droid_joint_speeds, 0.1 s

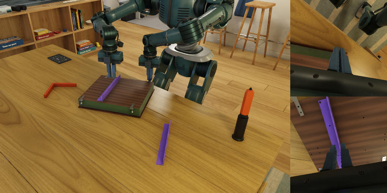R joints 68 26 -74 91 -110 96 -144, 480 -98 124, 0 0 -100, -42 91 0, 11. L joints 86 7 -115 113 -104 68 134, 282 -19 58, -1 0 -100, -42 91 0, 2. Torso joints 393. Base. Camera 1190 725 661, -65 -55 -52, -65 76 0

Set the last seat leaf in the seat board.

[0.00, 0.00, 0.00, 0.00, 0.00, 0.00, 0.00, 0.90, -0.03, 0.04, -0.04, 0.00, -0.05, -0.03, -0.02, 1.00, 0.000, 0.000, 0.000, 0.00]
